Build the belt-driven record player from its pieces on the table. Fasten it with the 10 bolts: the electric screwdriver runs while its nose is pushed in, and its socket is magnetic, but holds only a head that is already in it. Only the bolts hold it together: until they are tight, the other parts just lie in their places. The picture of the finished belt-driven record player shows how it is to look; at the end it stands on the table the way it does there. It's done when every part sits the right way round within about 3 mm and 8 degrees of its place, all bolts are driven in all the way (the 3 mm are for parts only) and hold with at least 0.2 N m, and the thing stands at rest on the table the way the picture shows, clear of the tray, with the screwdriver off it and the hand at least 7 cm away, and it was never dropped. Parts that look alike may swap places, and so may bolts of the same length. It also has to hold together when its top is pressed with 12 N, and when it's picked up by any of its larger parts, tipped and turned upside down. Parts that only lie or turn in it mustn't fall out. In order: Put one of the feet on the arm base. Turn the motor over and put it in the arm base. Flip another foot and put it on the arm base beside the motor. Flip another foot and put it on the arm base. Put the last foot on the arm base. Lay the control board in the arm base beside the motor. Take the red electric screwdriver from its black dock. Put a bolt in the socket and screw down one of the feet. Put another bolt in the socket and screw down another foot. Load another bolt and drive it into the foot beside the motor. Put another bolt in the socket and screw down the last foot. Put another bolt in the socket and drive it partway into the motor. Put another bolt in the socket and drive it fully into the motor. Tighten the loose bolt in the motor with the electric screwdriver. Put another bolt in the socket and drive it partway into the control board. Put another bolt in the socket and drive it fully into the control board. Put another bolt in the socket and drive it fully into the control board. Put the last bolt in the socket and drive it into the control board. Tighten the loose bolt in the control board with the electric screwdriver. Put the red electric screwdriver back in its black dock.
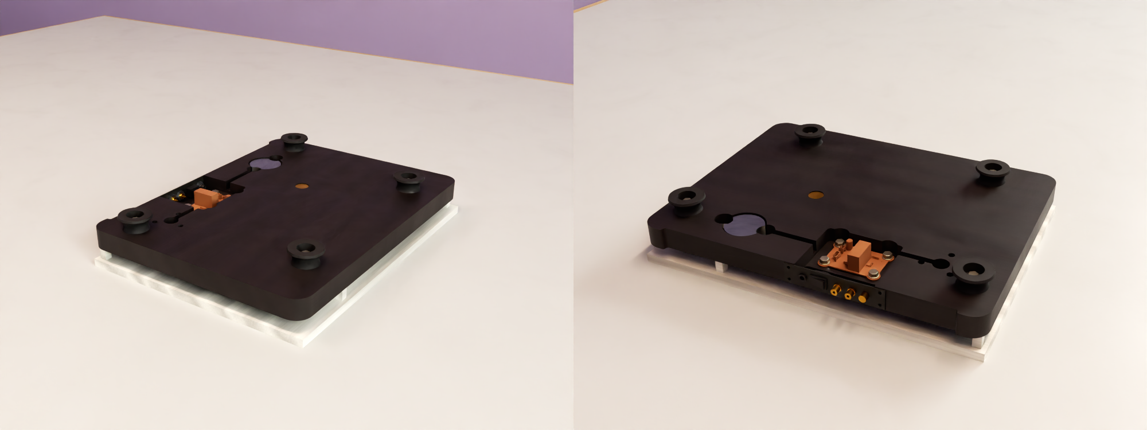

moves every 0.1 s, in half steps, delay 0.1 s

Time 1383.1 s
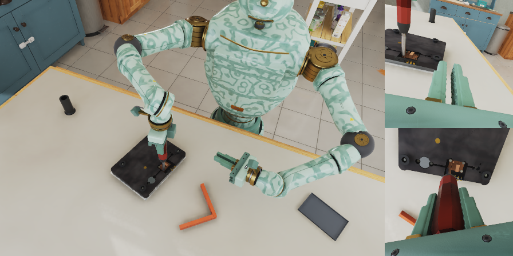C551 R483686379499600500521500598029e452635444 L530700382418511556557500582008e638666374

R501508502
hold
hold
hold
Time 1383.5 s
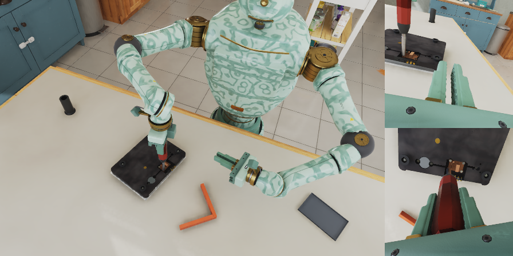C551 R483687379499600500521500598029e452635444 L530700382418511556557500582008e638666374

R501508502
hold
hold
R500508500 L493500505
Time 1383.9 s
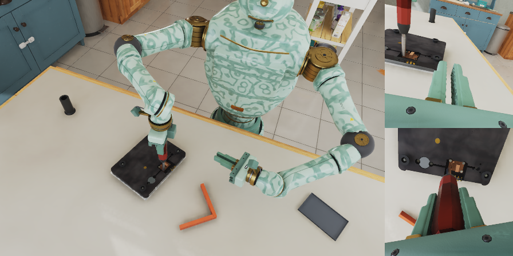C551 R483687379499600500521500598029e452635444 L530700382418511556557500582008e638666374

L479502513498498496500
L459506526496496491500
R499508503 L433510543491494484500
L416514552486492478500
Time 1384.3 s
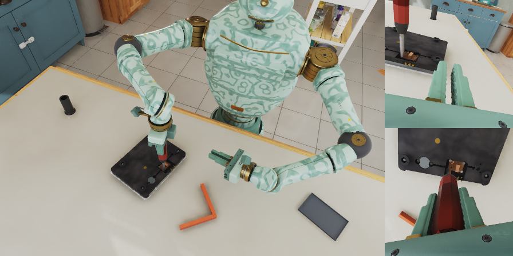C551 R483687379499600500521500598029e452635444 L521701387418518554555499584008e632665373

L410518555484490472500e415446483
R501510502 L411520552483488468500
L415522550483486468500
L417526550483486468500
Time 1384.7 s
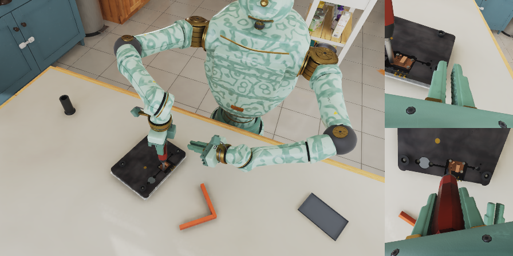C551 R483687379499600500521500598029e452636444 L502706399420542544548498588008e611652371

L417534551483486468500
L424542547482488473500
L440550533485490478500
L461548521489492485500
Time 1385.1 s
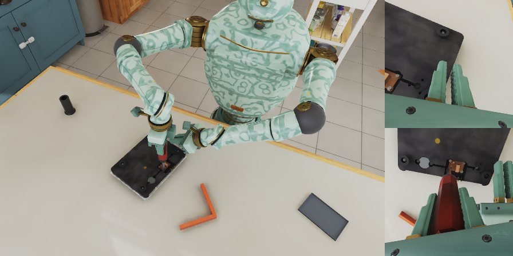C551 R483687379500600500521500598029e452636444 L486715409428561532540500592008e584640380

R500510500 L480536510
L493520503
L497508499
R501508502
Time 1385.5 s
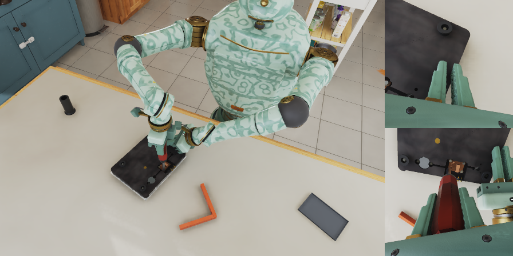C551 R483687379499600500521500598029e452636444 L484720410429564529538500592008e579641383

L500506500
R500510500
hold
hold
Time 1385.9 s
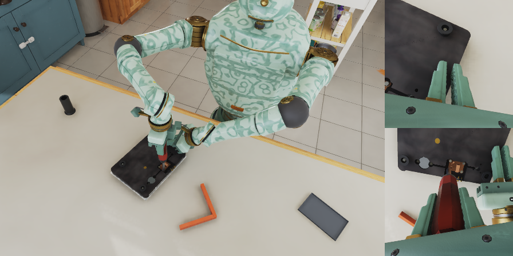C551 R483688379499600500521500598029e452636444 L484720410428563529538501592008e579641383

hold
hold
hold
R501510502
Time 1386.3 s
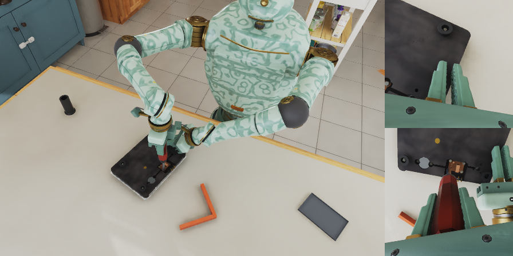C551 R483688379499600500521500598029e452636444 L484720410428563529538501592008e580641383

hold
hold
hold
hold
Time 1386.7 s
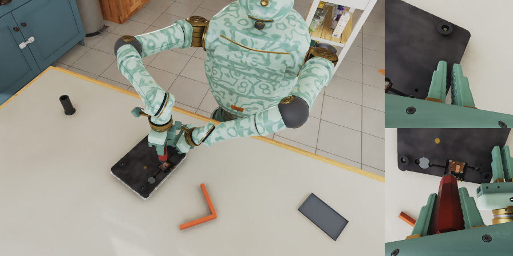C551 R483688379499600500521500598029e452636444 L484720410428563529538501592008e580641383

hold
R500510500
hold
hold
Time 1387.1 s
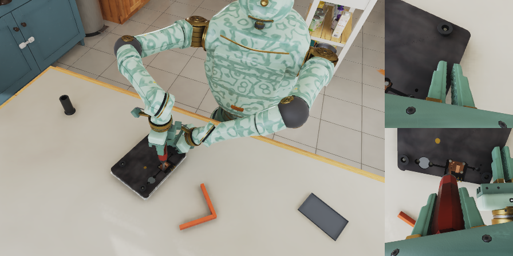C551 R483688379499600500521500598029e452636444 L484720410428563529538501592008e580641383

hold
hold
hold
hold
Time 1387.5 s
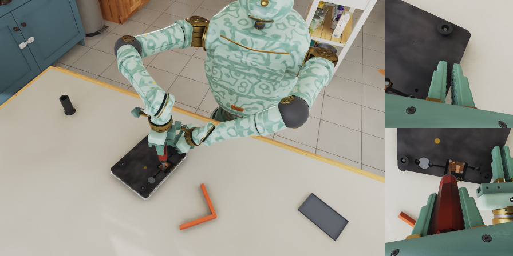C551 R483688379499600500521500598029e452636444 L484720410428563529538501592008e580641383

hold
hold
hold
hold
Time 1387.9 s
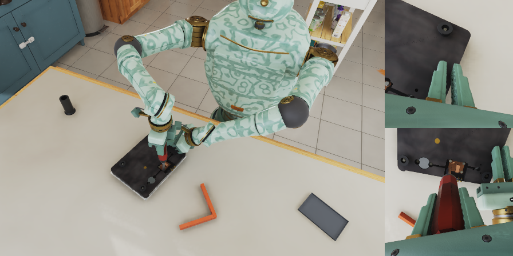C551 R483688379499600500521500598029e452636444 L484720410428563529538501592008e580641383

hold
hold
hold
hold
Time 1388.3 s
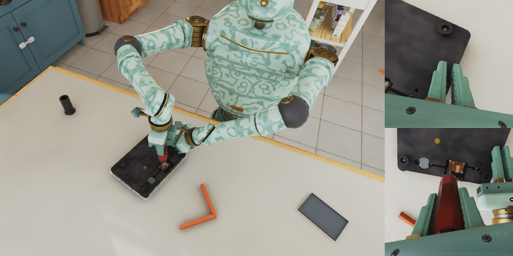C551 R483688379499600500521500598029e452636444 L484720410428563529538501592008e580641383

hold
R501506502
R501500502
R501494502
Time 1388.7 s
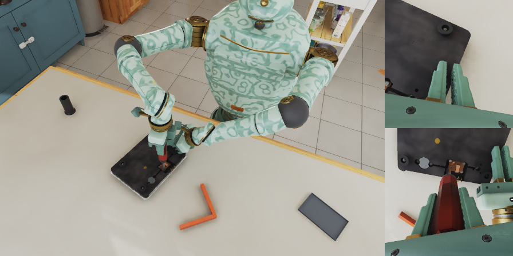C551 R483687379499600500521500598029e452636444 L483720410428563529538501592008e580641383

R501486502
R501476502
R498464505
R494466507
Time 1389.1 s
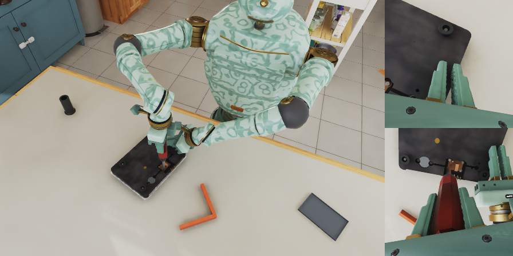C551 R483683379500600500521500598029e452633444 L483720410428563529538501592008e580641383

R487478510
R482494514
R482510514
R487522510
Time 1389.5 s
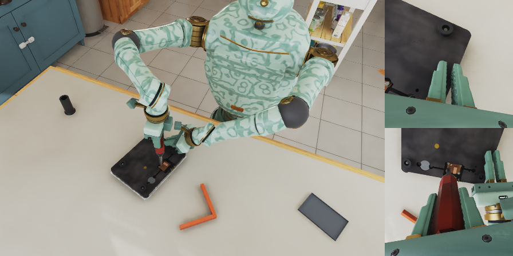C551 R479682382500600500521500598029e450632447 L483720410428563529538501592008e580641383

R493522505
R498514501
R500508500
R502504499
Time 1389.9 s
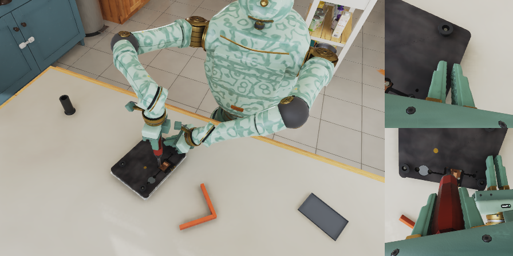C551 R479685382500600500521500598029e449635448 L483720410428563529538501592008e580641383

hold
R500502500
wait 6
R500504500
R500506500
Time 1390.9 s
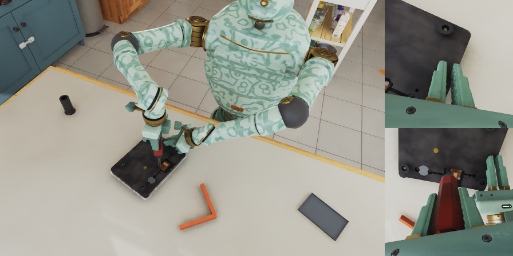C551 R479685382500600501521500598029e449635448 L483720410428563529538501592008e580641383

R500506500
R500506500
R500506500
R500508500
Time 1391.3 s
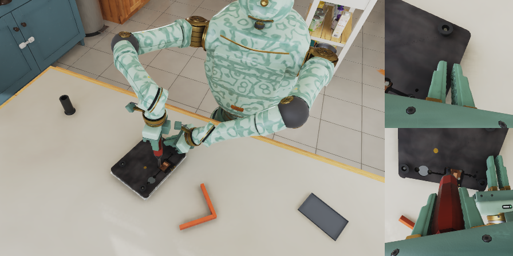C551 R479686382500600500521500598029e449635448 L483720410428563529538501592008e580641383

hold
hold
R499506503
R499508503
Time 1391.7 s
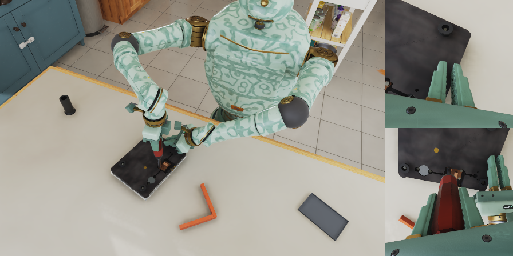C551 R479686382499600500521500598029e449635448 L483720410428563529538501592008e580641383

hold
hold
R500506500
R500508500
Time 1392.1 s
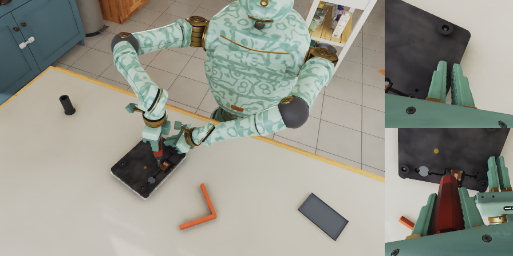C551 R479687382499600500521500598029e449636448 L483720410428563529538501592008e580641383

hold
hold
R503506501
R503508501
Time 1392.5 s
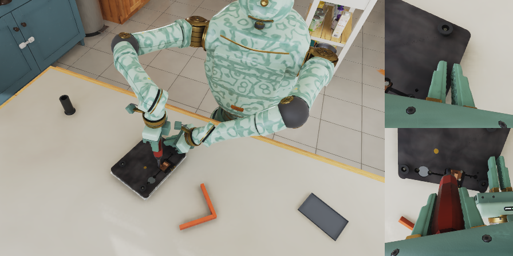C551 R479687382499600500521500598029e449636448 L483720410428563529538501592008e580641383

R501508502
hold
R501508502
hold
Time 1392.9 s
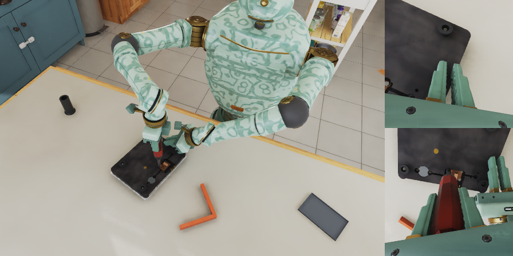C551 R479687382499600500521500598029e449636448 L483720410428563529538501592008e580641383

R500508500
hold
hold
hold
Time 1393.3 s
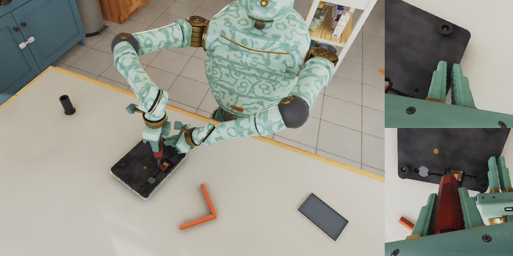C551 R479688382499600500521500598029e449636448 L483720410428563529538501592008e580641383

hold
hold
hold
R501508502
